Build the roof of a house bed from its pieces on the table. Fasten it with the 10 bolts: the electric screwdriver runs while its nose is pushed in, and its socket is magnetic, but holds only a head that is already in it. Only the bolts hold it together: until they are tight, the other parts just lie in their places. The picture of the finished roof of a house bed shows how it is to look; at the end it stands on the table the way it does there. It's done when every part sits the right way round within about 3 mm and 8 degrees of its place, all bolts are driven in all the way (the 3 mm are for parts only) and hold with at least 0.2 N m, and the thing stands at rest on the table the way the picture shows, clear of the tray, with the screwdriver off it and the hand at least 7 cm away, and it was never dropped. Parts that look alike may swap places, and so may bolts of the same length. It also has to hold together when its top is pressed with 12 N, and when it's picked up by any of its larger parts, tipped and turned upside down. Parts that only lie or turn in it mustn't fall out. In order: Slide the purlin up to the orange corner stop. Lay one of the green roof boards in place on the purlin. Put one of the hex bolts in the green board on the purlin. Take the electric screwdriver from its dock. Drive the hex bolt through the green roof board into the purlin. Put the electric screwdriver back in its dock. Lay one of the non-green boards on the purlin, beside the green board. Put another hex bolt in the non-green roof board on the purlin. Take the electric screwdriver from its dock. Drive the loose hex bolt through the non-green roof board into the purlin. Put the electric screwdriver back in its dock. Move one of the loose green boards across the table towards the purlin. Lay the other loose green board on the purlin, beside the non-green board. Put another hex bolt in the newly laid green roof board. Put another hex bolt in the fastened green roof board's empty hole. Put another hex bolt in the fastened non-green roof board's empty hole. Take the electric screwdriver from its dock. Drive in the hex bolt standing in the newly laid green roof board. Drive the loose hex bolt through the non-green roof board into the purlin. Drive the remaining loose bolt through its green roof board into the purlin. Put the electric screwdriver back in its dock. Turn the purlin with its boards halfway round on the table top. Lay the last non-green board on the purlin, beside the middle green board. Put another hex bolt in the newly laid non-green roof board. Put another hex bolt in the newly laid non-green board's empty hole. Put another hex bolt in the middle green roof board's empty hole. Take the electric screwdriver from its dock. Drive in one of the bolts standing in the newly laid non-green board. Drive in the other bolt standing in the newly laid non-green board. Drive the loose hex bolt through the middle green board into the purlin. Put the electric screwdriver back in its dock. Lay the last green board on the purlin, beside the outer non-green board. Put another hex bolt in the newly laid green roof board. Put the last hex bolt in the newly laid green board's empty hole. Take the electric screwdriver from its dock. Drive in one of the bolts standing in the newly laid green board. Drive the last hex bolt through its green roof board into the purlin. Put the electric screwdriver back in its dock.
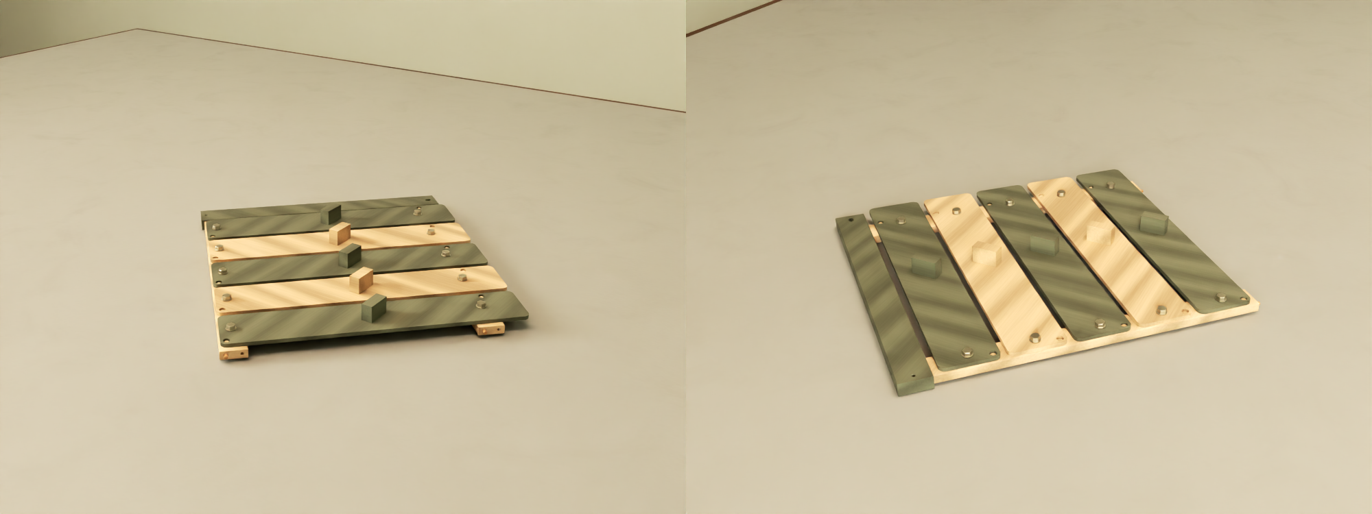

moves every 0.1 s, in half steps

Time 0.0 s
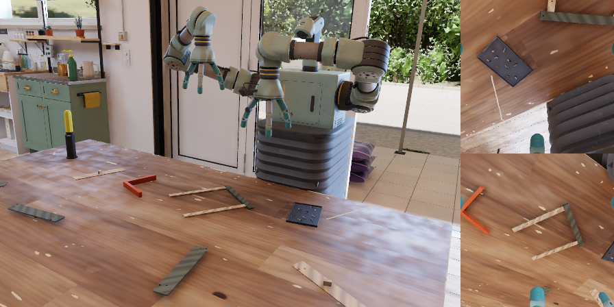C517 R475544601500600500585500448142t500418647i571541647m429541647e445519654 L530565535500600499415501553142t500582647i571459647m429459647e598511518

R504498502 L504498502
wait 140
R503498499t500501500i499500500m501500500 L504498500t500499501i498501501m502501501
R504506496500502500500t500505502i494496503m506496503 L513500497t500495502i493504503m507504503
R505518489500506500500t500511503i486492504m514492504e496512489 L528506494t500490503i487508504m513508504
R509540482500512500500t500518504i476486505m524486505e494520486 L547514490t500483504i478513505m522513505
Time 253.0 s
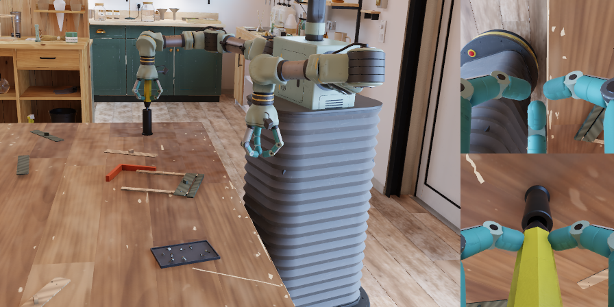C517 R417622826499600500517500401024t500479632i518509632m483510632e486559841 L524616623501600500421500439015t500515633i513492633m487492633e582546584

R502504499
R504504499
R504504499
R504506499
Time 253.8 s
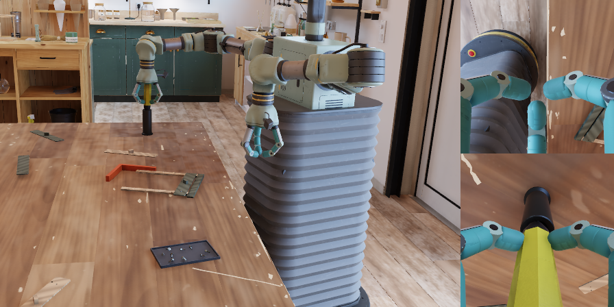C517 R417627825499600499517500401025t500479632i518509632m483510632e485560841 L524616622501600500421500439015t500515633i513492633m487492633e582546584

R504504499
R503506501m511491492
R503506501
R503492501
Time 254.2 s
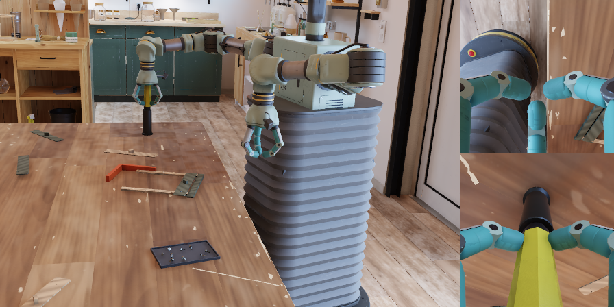C517 R417628825499600499517500401025t500479632i518509632m483509632e485561841 L524616622500600500421500439015t500515633i513492633m487492633e582546584

hold
Ri488490490m511492492
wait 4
R503496501t500509495i490492492m509493494
Rt500503498i496497497m504497498
Rt500499500i501500500m499500500
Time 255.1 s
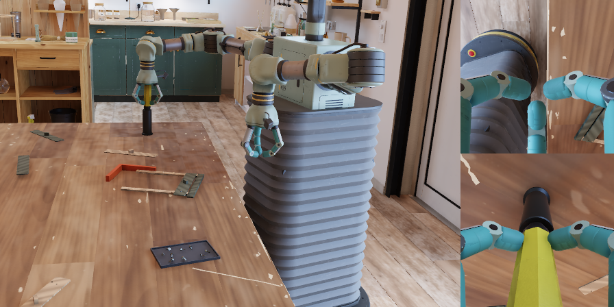C517 R417627825499600499517499401025t500478632i518509632m483510632e485561841 L524616622500600500421500439015t500515633i513492633m487492633e582546584

Rt500498500i502501500m498501500
Rt500497500i503501500m497501500
R503496501t500496500i503502500m497502500
Rt500491502i509506502m490506502
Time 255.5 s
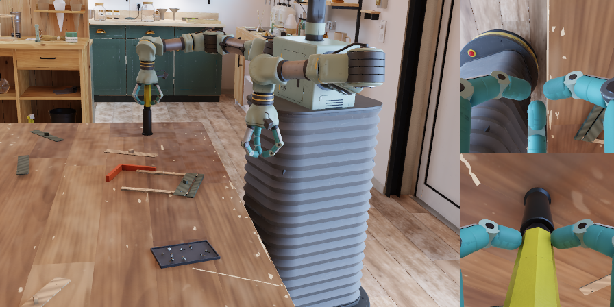C517 R417627826499600500517500401032t500475632i521511632m480511632e485561841 L524616623500600500421500439015t500515633i513492633m487492633e582546584

Rt500489507i514509509m485509509
Rt500488509
Ri507505506m493504506
Rt500494504
